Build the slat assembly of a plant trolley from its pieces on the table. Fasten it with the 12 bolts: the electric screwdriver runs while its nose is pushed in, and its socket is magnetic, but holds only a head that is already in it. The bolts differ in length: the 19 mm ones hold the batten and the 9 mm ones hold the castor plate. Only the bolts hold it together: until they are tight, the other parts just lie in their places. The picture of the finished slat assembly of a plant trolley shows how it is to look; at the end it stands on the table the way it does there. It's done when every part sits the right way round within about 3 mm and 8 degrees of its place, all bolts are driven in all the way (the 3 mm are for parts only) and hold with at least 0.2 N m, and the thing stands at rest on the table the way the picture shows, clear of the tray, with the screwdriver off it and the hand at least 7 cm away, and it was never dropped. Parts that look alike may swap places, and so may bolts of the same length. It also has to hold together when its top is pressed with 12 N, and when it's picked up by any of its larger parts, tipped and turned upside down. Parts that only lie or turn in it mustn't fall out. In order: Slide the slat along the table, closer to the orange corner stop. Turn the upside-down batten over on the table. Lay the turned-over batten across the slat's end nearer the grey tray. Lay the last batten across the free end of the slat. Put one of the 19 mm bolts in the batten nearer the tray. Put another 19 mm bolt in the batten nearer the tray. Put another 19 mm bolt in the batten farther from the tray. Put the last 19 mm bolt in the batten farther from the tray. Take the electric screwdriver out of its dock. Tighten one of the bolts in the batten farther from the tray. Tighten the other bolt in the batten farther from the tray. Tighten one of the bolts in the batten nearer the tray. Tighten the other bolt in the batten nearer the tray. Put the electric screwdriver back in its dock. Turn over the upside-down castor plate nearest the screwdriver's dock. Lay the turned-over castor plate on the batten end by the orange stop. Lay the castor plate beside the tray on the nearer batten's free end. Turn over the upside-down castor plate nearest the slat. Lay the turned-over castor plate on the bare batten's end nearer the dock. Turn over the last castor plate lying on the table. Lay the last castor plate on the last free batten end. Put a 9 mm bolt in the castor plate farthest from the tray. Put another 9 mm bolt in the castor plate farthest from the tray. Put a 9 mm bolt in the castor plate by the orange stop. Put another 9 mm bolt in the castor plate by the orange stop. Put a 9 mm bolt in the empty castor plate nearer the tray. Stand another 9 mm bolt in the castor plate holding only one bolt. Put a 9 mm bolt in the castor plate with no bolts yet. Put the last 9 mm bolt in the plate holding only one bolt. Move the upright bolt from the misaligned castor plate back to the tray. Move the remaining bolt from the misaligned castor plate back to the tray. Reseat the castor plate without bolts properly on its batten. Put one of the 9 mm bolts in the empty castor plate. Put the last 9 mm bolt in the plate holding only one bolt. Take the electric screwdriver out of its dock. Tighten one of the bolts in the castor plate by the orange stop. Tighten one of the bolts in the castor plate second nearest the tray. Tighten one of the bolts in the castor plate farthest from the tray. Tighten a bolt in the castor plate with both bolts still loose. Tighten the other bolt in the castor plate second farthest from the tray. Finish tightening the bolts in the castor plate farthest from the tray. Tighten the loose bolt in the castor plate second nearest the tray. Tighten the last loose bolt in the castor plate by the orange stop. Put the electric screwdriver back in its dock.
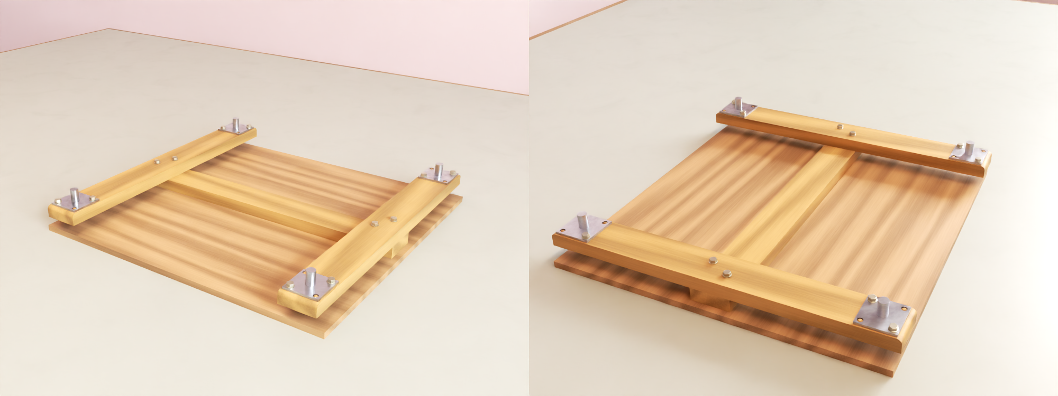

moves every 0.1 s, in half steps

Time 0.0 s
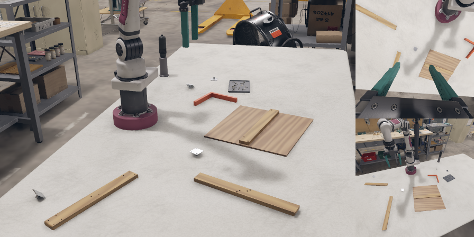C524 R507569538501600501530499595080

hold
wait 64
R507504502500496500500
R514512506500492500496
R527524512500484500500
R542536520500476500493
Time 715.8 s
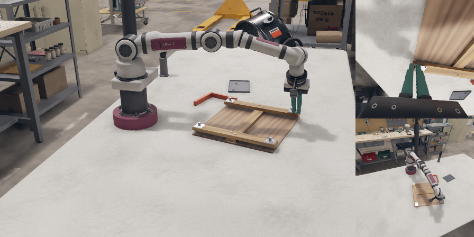C524 R604652598516593534409500542006

hold
R501502502
hold
R498502501
hold
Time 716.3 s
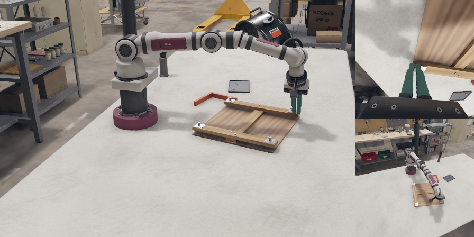C524 R604652598516593534409500542006

hold
R501500497
hold
R500502500
hold
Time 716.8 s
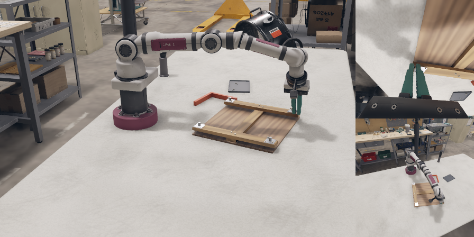C524 R604653598516593534409500542006

hold
hold
hold
hold
R500500500500500500515
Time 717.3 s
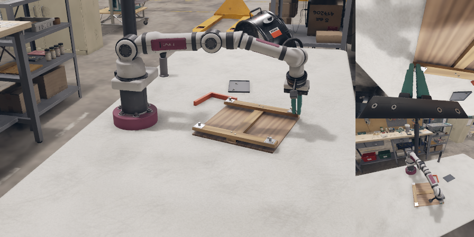C524 R604653598516593534409500542006

R500500500500500500504
hold
hold
hold
hold
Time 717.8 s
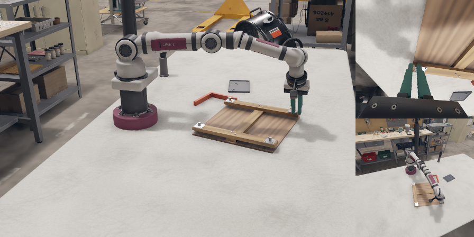C524 R604653598516593534409500542010

hold
hold
hold
hold
hold
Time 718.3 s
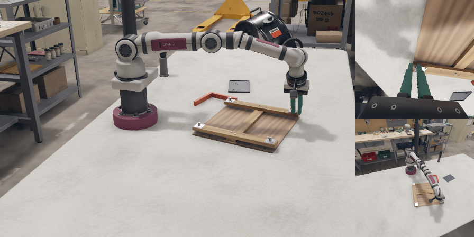C524 R604653598516593534409500542010

hold
hold
hold
hold
hold
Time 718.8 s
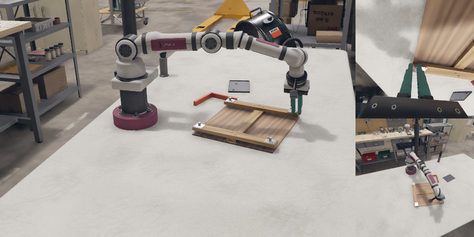C524 R604653598516593534409500542010

hold
hold
hold
hold
hold
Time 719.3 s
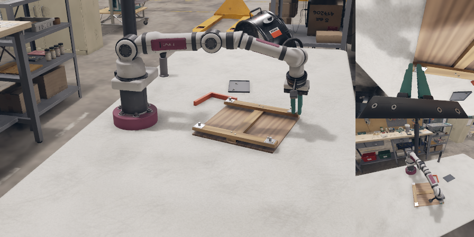C524 R604653598516593534409500542010

hold
hold
hold
hold
hold
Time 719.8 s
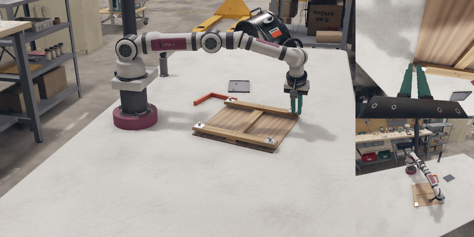C524 R604653598516593534409500542010

hold
hold
hold
hold
hold
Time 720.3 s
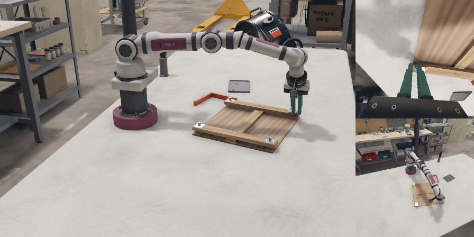C524 R604653598516593534409500542010

hold
hold
hold
hold
hold
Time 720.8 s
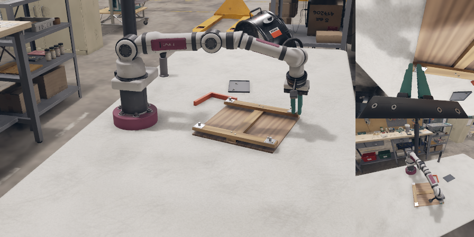C524 R604653598516593534409500542010

hold
hold
hold
hold
hold
